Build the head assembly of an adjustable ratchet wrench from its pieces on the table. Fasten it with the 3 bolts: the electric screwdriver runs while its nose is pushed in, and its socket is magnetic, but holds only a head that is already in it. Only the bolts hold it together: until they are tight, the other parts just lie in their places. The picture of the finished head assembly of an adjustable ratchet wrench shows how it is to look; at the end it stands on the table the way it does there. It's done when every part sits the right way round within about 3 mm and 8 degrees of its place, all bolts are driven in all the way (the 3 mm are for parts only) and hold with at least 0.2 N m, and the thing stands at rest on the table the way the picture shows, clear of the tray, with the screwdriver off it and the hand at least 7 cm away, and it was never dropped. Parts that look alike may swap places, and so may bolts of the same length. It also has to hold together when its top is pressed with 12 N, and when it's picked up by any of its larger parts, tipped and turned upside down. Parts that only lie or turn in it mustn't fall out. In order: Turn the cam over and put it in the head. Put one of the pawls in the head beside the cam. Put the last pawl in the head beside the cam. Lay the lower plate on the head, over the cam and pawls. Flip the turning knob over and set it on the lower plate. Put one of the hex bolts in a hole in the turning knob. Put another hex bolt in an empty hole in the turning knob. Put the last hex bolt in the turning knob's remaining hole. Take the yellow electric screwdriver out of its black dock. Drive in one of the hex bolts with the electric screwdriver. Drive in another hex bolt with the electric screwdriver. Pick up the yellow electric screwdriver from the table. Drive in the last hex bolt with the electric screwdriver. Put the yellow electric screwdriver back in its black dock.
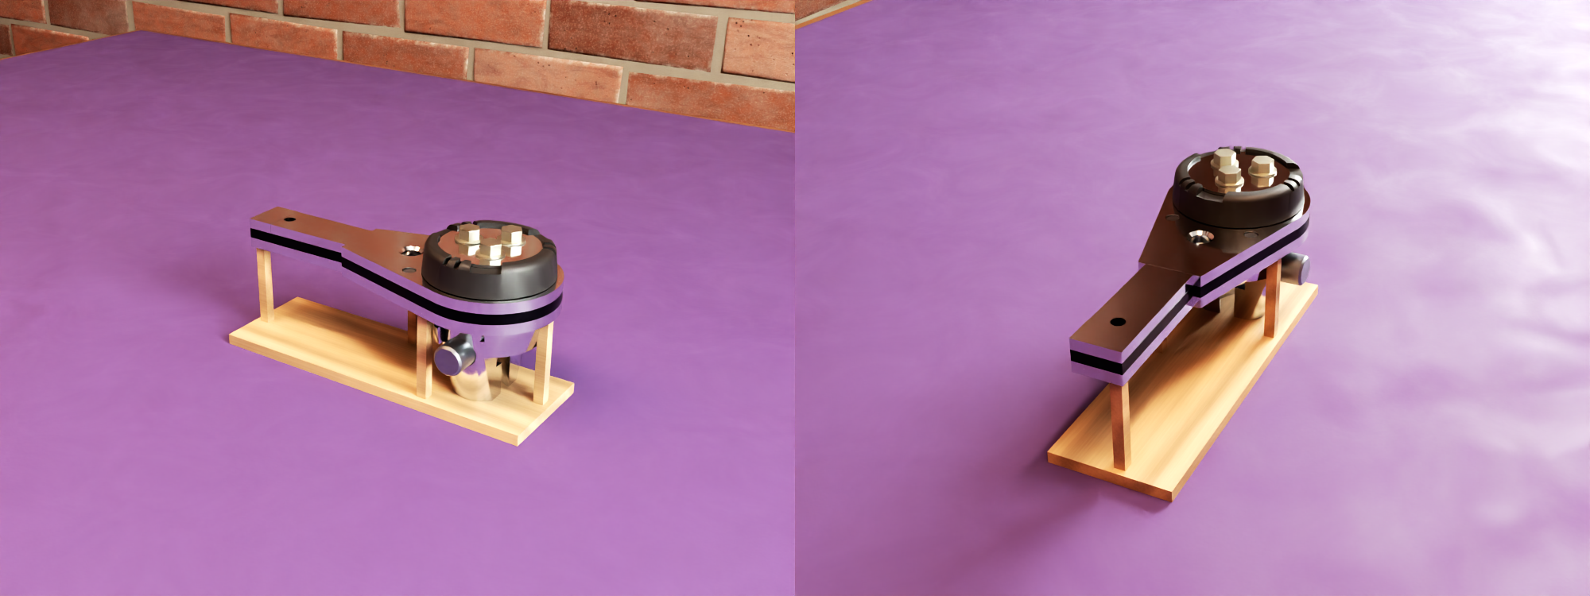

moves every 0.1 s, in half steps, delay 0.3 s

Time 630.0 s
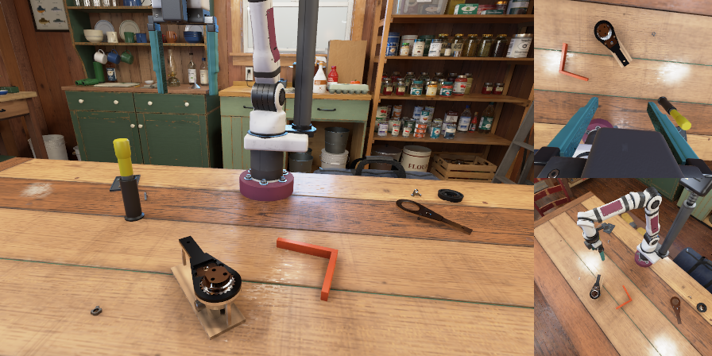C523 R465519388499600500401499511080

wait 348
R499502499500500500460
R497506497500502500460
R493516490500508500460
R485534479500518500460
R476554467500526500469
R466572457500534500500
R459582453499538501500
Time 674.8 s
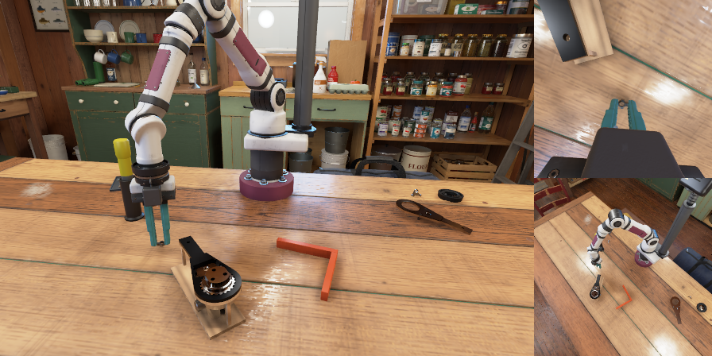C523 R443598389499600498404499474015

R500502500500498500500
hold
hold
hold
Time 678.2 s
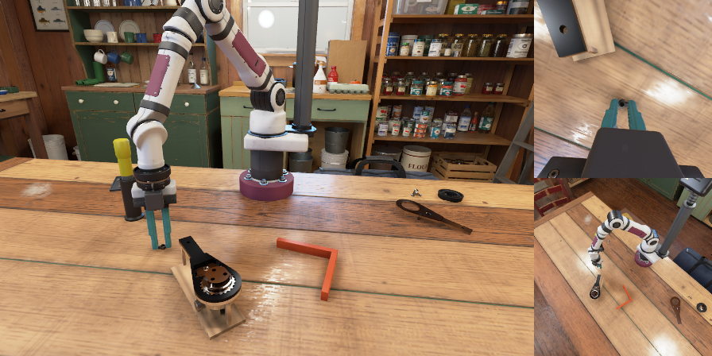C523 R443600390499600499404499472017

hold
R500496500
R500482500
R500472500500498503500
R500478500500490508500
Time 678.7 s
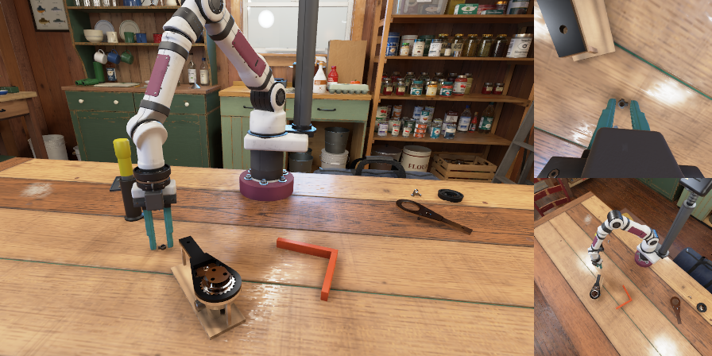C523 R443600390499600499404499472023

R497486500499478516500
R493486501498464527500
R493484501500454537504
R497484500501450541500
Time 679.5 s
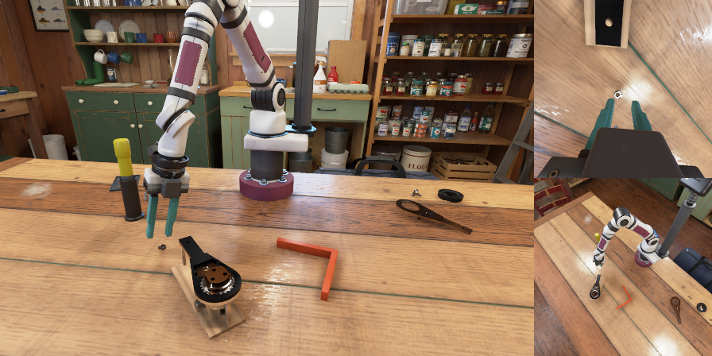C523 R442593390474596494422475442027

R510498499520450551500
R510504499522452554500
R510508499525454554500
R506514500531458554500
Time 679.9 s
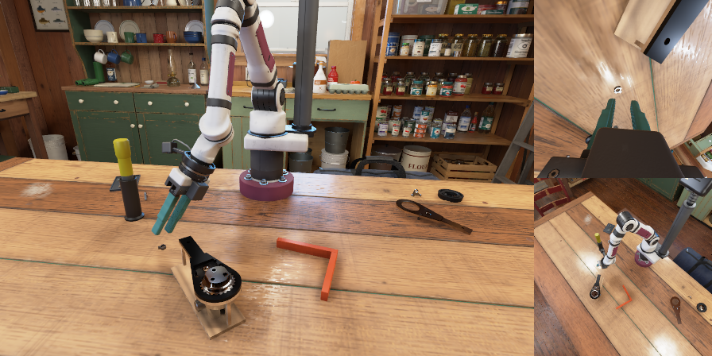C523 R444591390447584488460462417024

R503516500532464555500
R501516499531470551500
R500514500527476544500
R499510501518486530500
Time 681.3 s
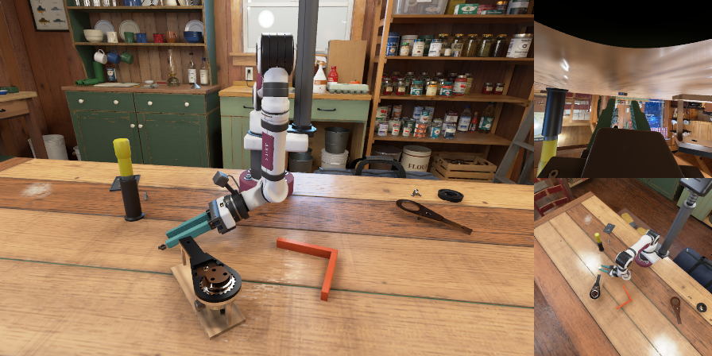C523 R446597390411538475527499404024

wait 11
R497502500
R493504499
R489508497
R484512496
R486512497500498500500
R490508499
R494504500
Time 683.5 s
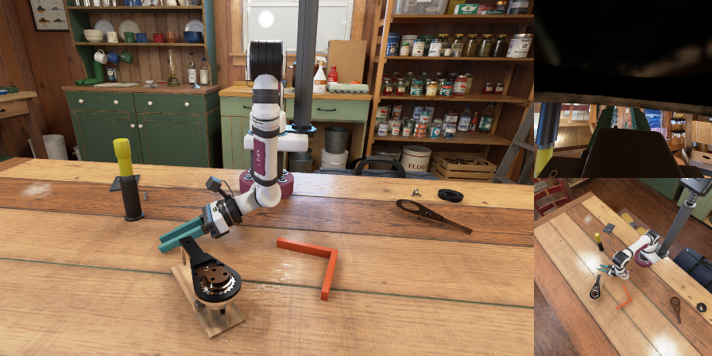C523 R443599389411538474527499404024

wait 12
R500500500500500500488
hold
hold
hold
R500500500500500500495
hold
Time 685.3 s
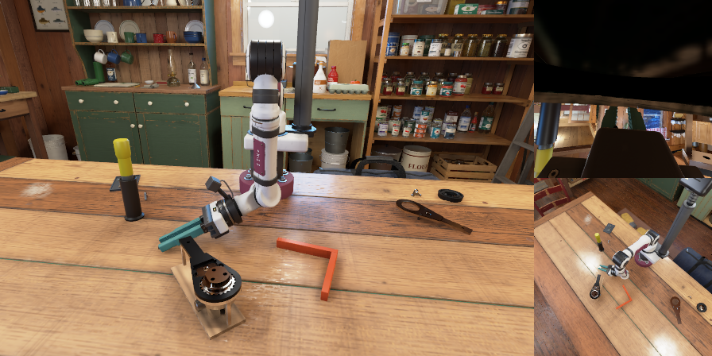C523 R443599389411538474527499404015

R500496500
R500484500
R500472500
R500468500497502497500
R500472500492506494500
R500484500479514487500
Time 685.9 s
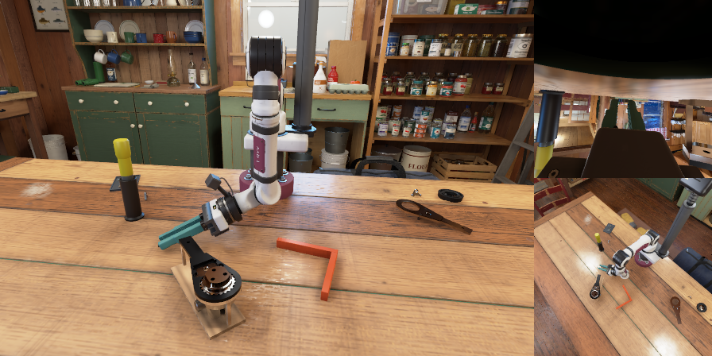C523 R443598389411538474528499404015

R501496501466520477500
R501502501458526469500
R501502501452534463500
R501502501449538463500
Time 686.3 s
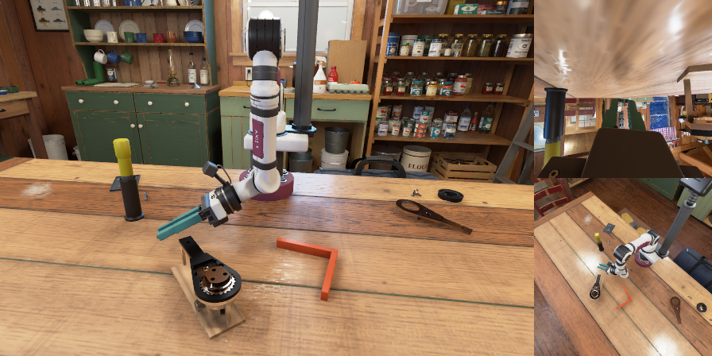C523 R443592389412542476520487403015

R501502501449540463500
R500502500452544463500
R500502500455546463500
R503502500456548464500
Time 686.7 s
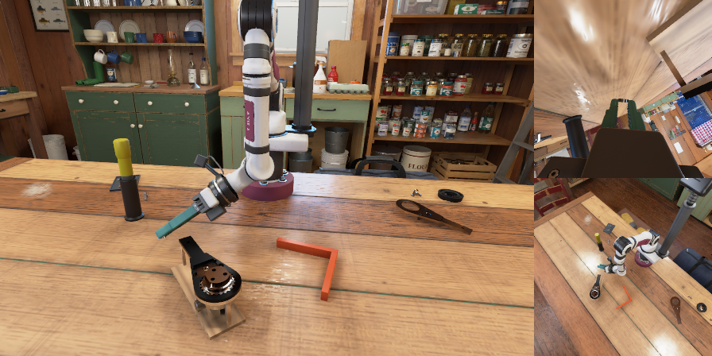C523 R443593390419556479489452413015

R503502500458550466500
R501500501459554467500
R499500501461556469500
R500502500463558469500
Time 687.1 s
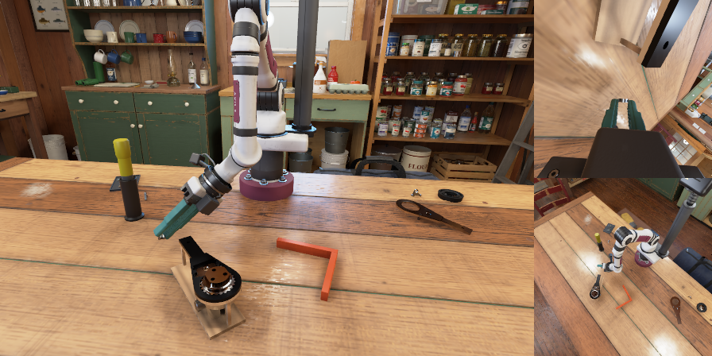C523 R443593390430570484448435444015

R500502500466558469500
R500502500469560472500
R500502500470562473500
R500500500473564473500
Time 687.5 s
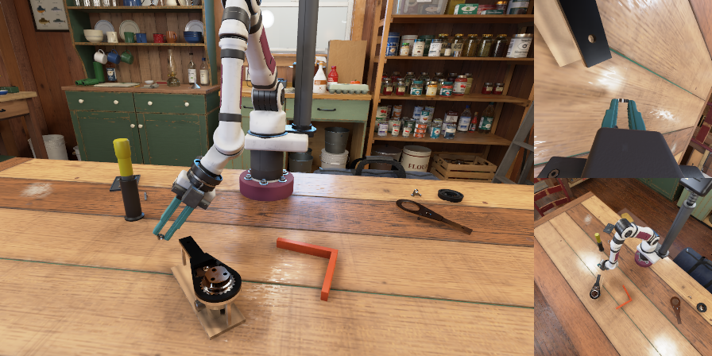C523 R443593390442581490420441491015

R500502500476564473500
R500502500479566476500
R500502500482568476500
R500502500483568477500
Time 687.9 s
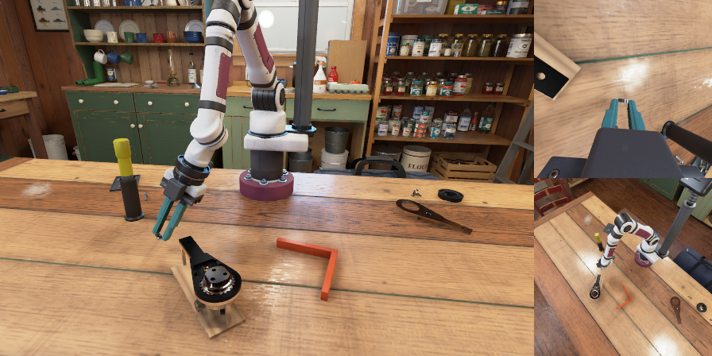C523 R443594390456590495417462541015

R499502499486570477500
R499502499490570479500
R500502500492570480500
R500502500493572482500
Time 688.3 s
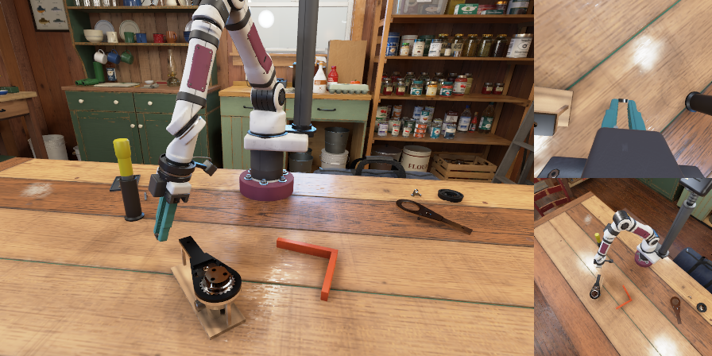C523 R443594390471596501444482581015

R500502500497572483500
R499502499500572483500
R499500499504572484500
R500502500507572484500
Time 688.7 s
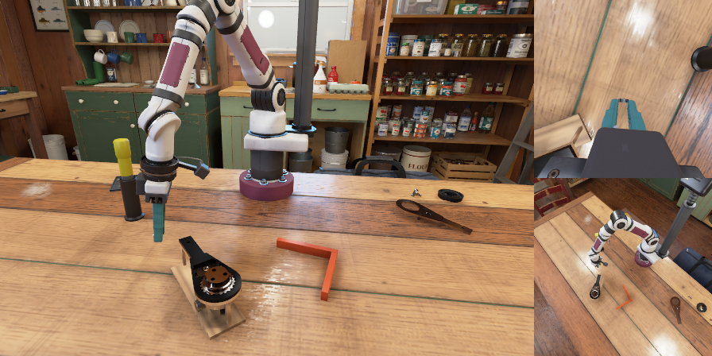C523 R442594390487599506491492599015

R499502501510572487500
R500502500511572489500
R500502500514572489500
R500502500518572490500
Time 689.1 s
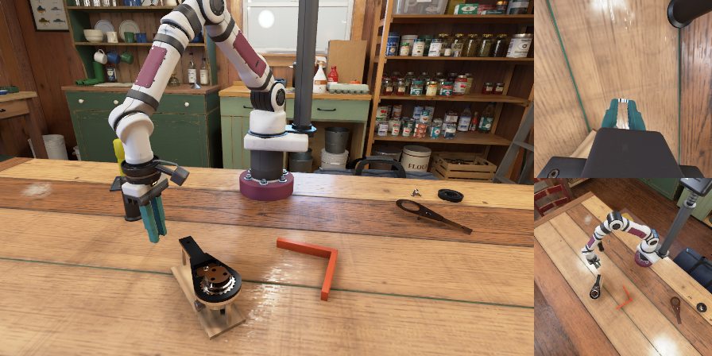C523 R442595390504599512542487590015

R501502501521570490500
R503502500525568492500
R501502501527568493500
R501502501530566493500
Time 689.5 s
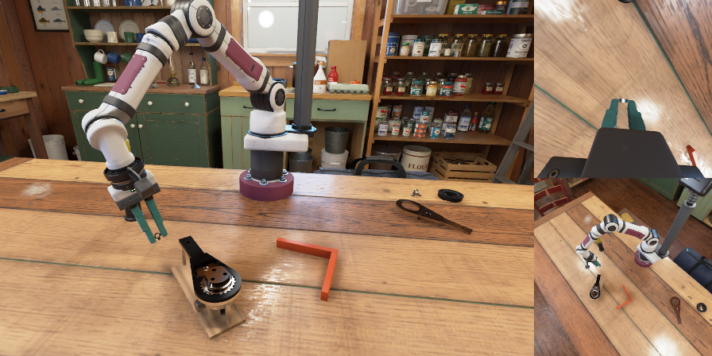C523 R442595390521596518580473553015

R503502500531566494500
R503502500535566496500
R503502500538564496500
R503502500541560496500
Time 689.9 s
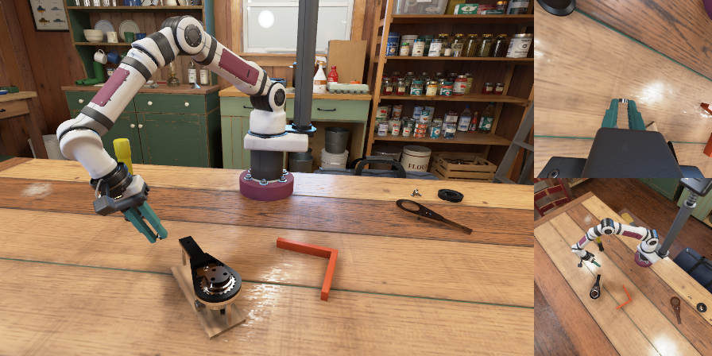C523 R442595390534591522593463508015

R501502501542558497500
R504500501545558497500
R504500501547556499500
R503502500544550499500
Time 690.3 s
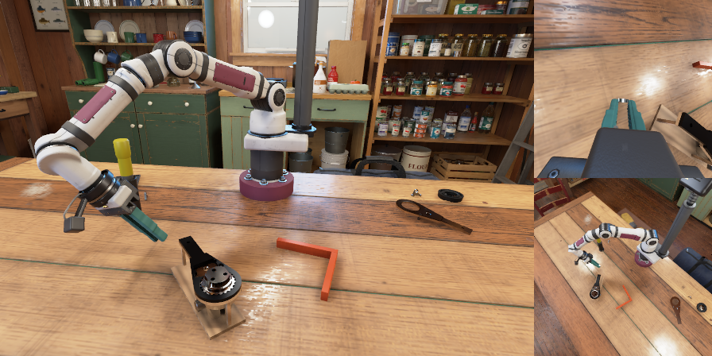C523 R443596390551582527580467449015

R503502500541542499500
R503504500530530499500
R501508501517518500500
R501516501508508500500
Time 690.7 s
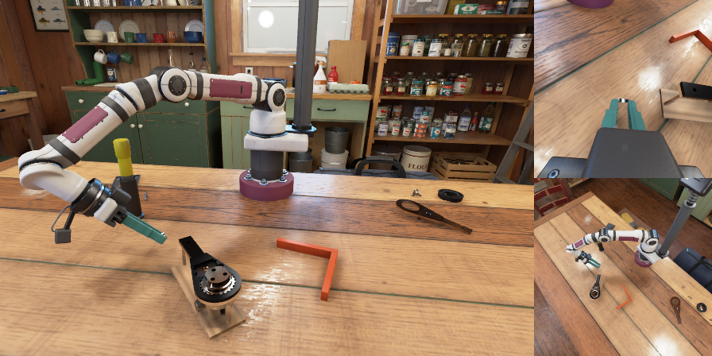C523 R444596390563571530552490415015

R500520500
R500516500
R500510500
hold
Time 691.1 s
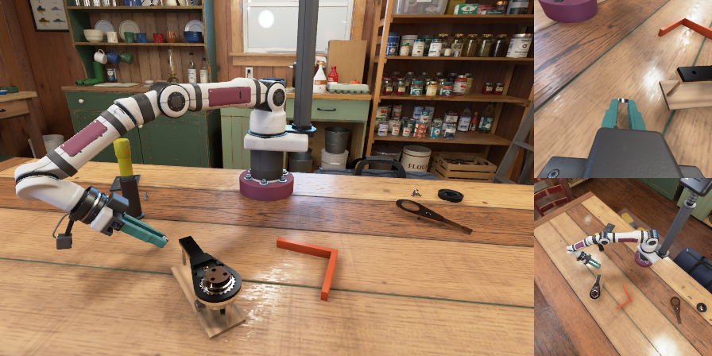C523 R444598390567567531541500409015

hold
hold
hold
hold
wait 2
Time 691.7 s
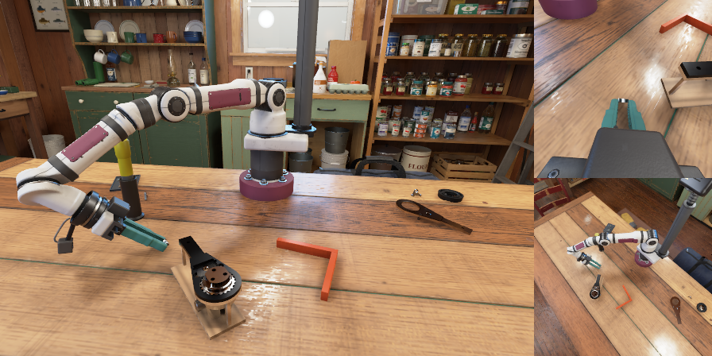C523 R444600390567568531542500409015

hold
R500500500500500500515
R500500500500500500509
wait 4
R500494500
R500480500
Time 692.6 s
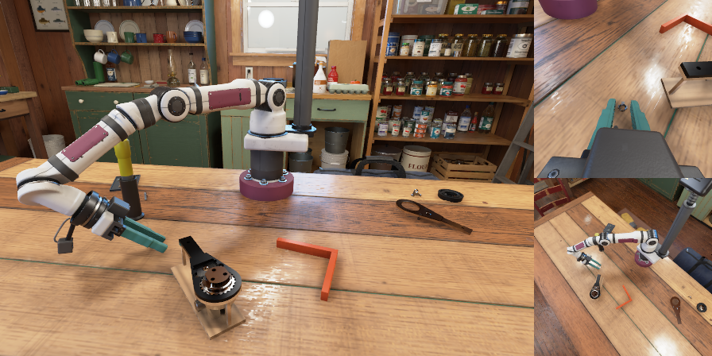C523 R444600390567568531542500409024

R500470500
R500474500494496500500
R500484500486488503500
R501490501475478506500
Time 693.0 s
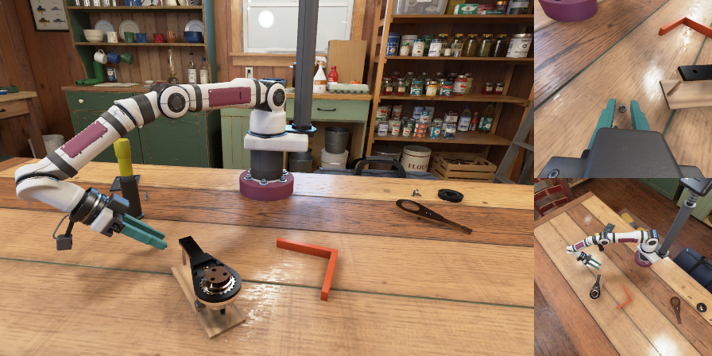C523 R444597390567568531542500409024

R501494501466468508500
R500494500458458511500
R500494500453452512508
R500496500453448515500
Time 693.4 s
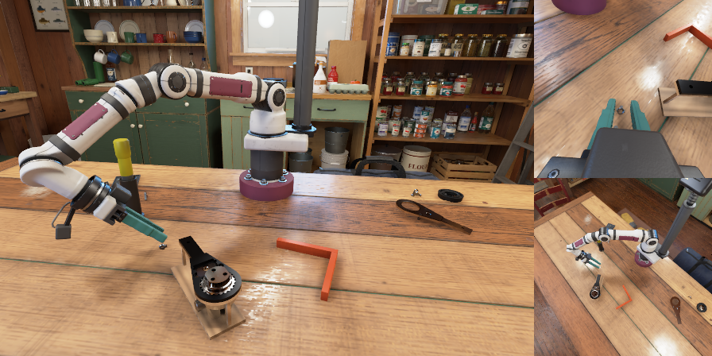C523 R444594391561574528552489415024

R500498500456446518500
R499500499460442520500
R497504500465442521500
R497506500467440521500
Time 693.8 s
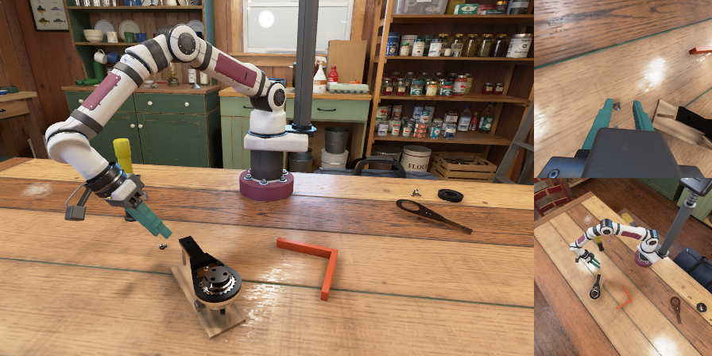C523 R444593391544587520580472446032

R499508499470438521500
R499510499473438524500
R499510499477442525500
R499508499483450523500
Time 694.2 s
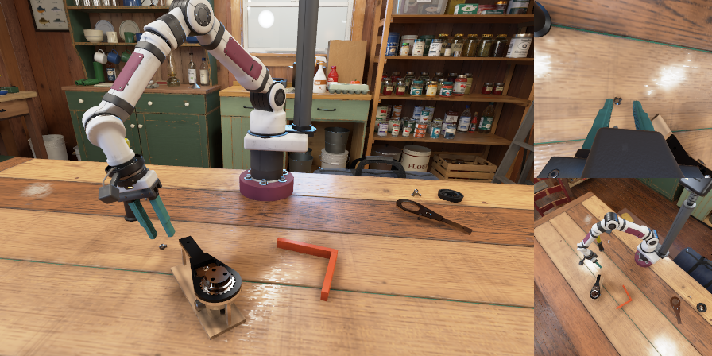C523 R444594390523597511597478493032

R499506499489462517500
R500504500494478511500
R500504500497490506500
R500502500499496501500
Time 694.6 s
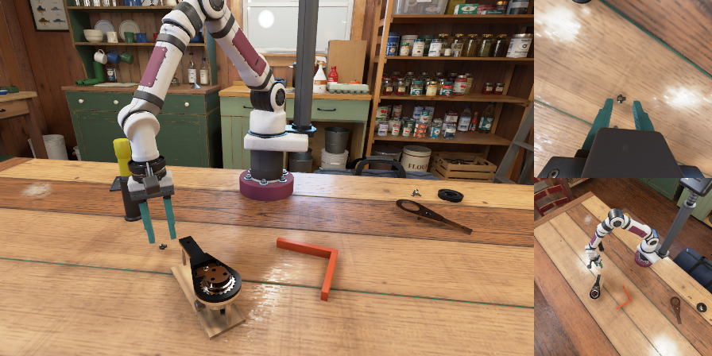C523 R444596390505600502595495531032

hold
hold
hold
hold
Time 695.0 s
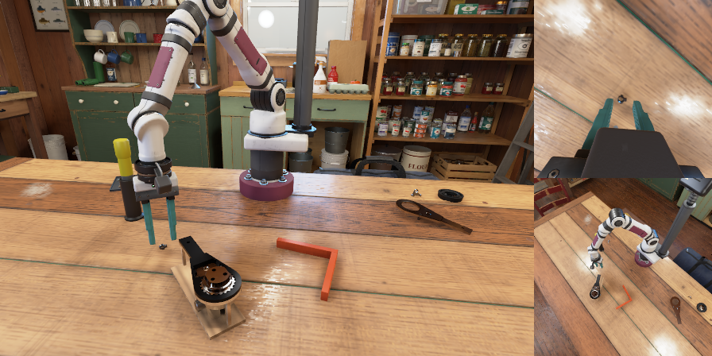C523 R444597390499600499591501542032

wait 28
R500500500500500500491
R500502500
R500506500
R499512501
R497518500
R497518500
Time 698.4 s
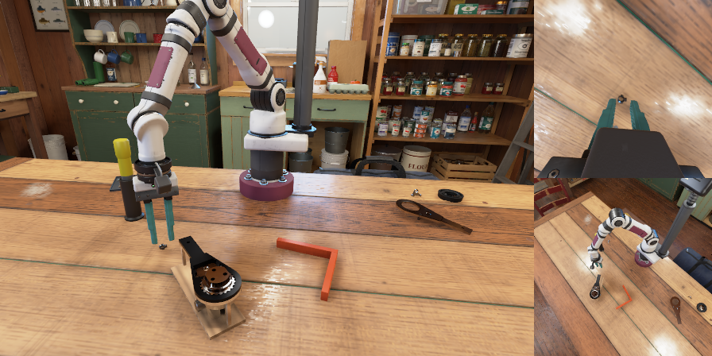C523 R444597390499600499591501542023

R499512501
hold
hold
hold
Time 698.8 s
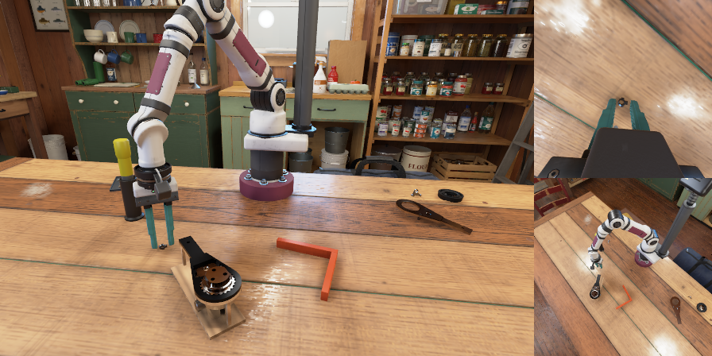C523 R444600390500600499591501542023

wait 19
R500500500500500500490
hold
hold
hold
hold
hold
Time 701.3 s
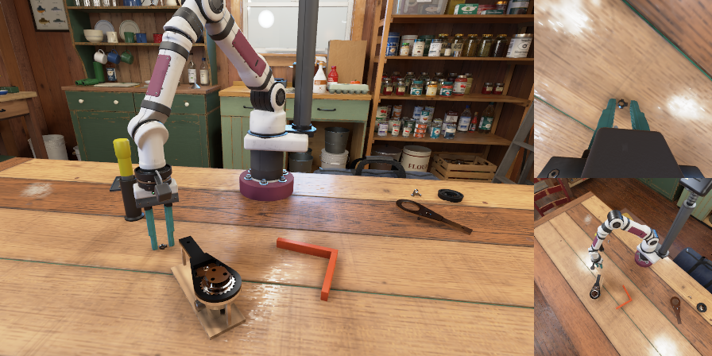C523 R444601390499600499591501542023

R500500500500500500496
R500492500
R500480500
R500466497501498499500
R501458496501496499500
R510456490500484500500
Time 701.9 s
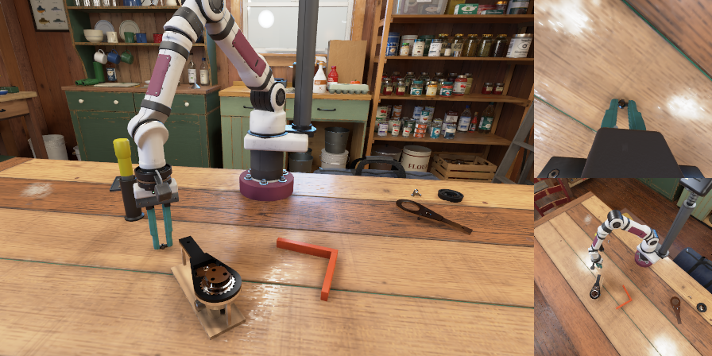C523 R444601390499600499591501542015

R520456480500470500500
R528450469501456499500
R536440459501442499500
R540438452500434500500
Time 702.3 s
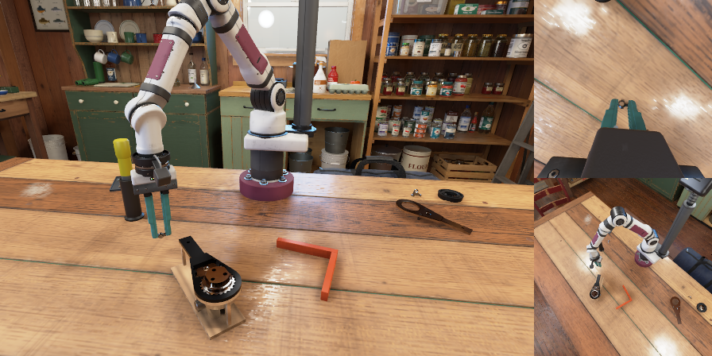C523 R444592389499600499588501547015

R543442452499430499500
R543454452500430497500
R544464451500430497500
R545478452501428499500
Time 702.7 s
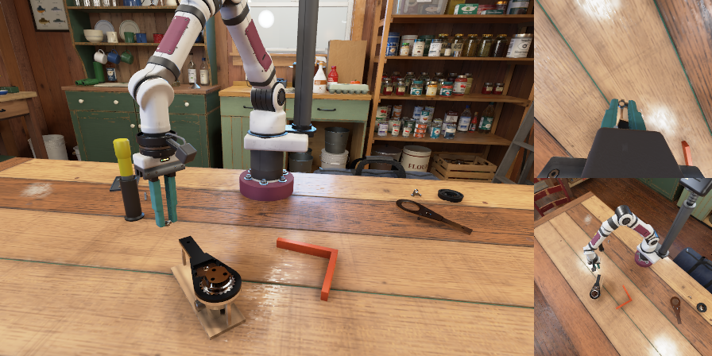C523 R450581382499600500568501573015

R545488452499428499500
R544500451499430499500
R543512449499430499500
R541518454499434499500
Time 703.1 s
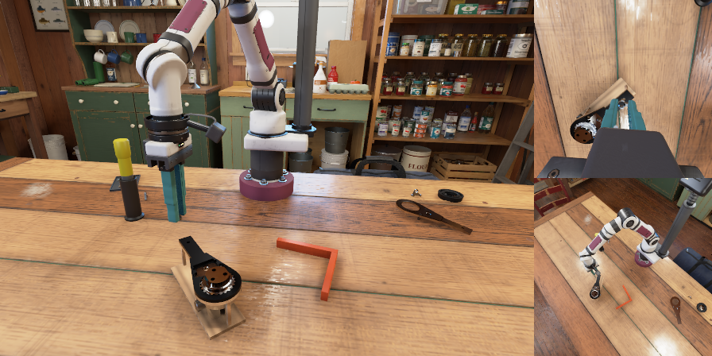C523 R461571371499600500516500599015

R537522458499442499500
R527520468499456499500
R518516479499470499500
R510518490499484499500
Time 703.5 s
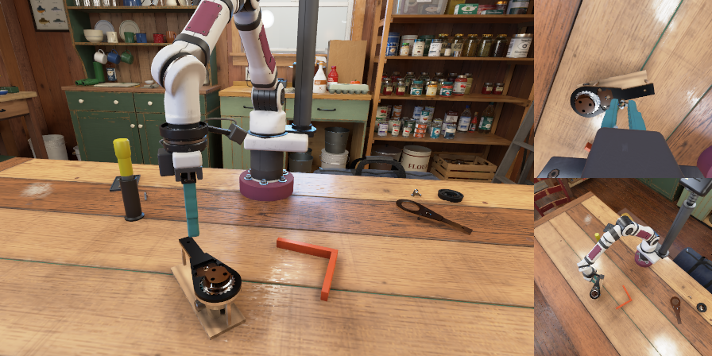C523 R470573361499600501466499594015

R503524494
R499520499
R500510500
hold
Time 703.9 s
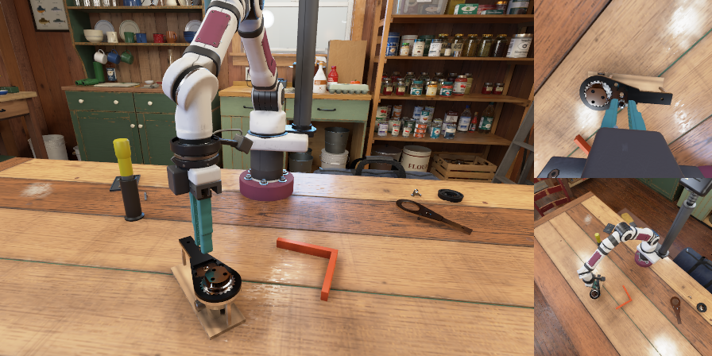C523 R474577356500600500444500583015

R500500500
hold
hold
hold
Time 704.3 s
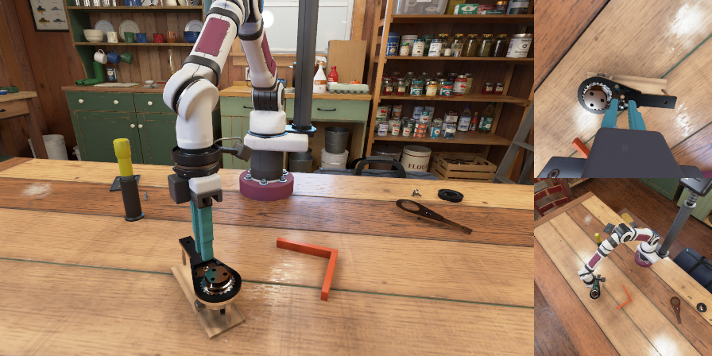C523 R474580355500600500444500583015

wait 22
R500506500
R500514500
R501520501499500501500
R501524501
R500520500
R499512501
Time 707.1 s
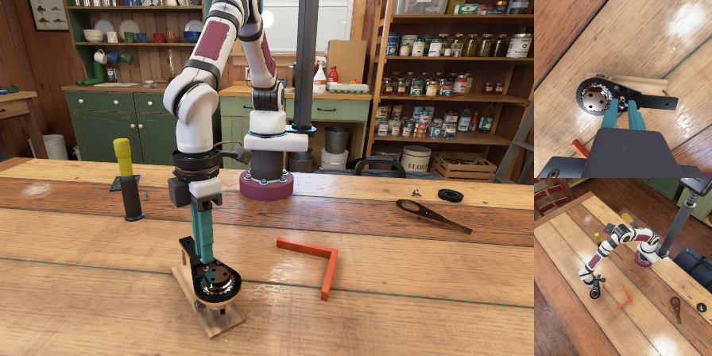C523 R474581355500600500444500583015

hold
R500500500
hold
hold
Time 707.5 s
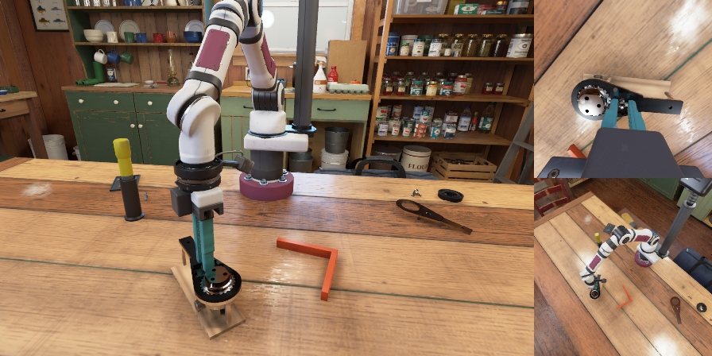C523 R474585356500600499444500583015

hold
R500500500500500500515
R500500500500500500505
hold
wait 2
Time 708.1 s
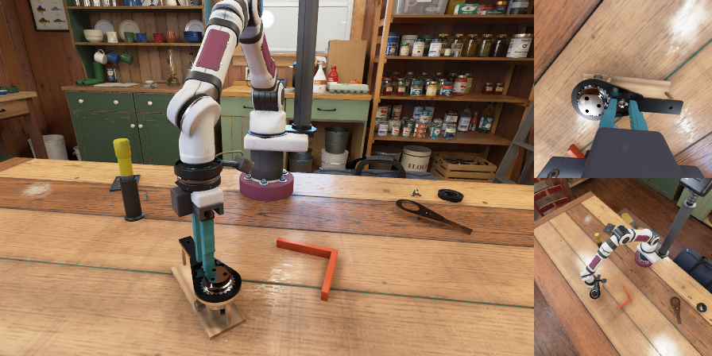C523 R474585356500600499444500583019

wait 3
R500494500
R500484500
R500476500
R500472500
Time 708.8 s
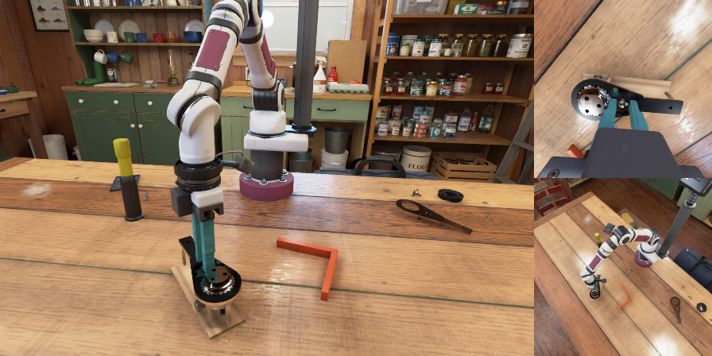C523 R474585356500600499444500583020

R500476500
hold
hold
hold
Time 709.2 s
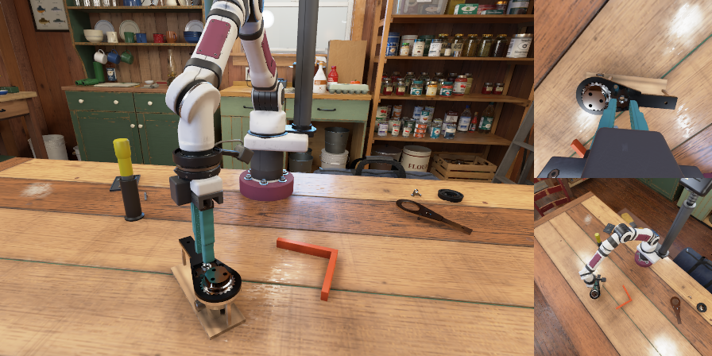C523 R474580356499600499444500583020

R500500500
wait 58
R500500500500500500507
hold
R500498500
R497490503
R496484507500502497500
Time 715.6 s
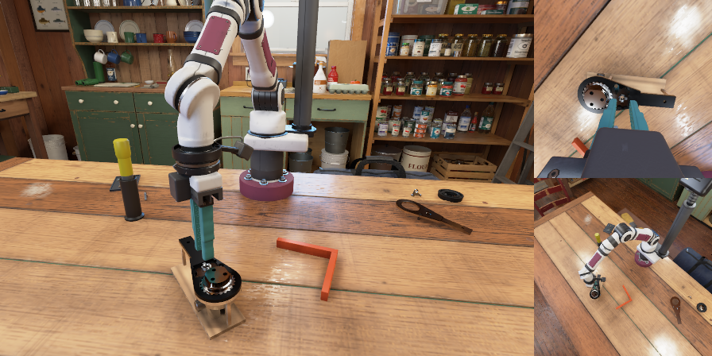C523 R474579356499600499444500583020

R496478510499504496500
R493472513499506496500
R489468517500506497500
R486468523500506497500
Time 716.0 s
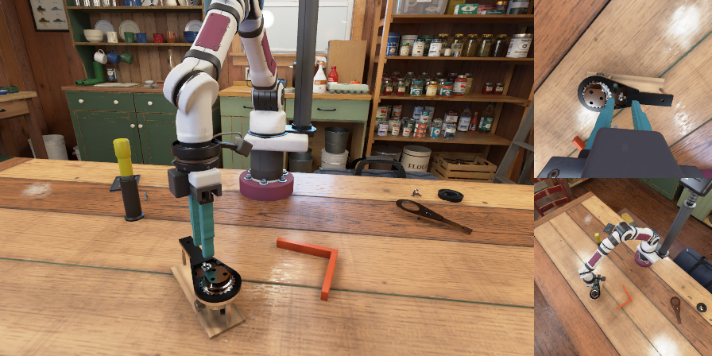C523 R474577356500600499444501583027

R481470527499506496500
R480474534499506496500
R474476542500506497500
R469476548500506497500
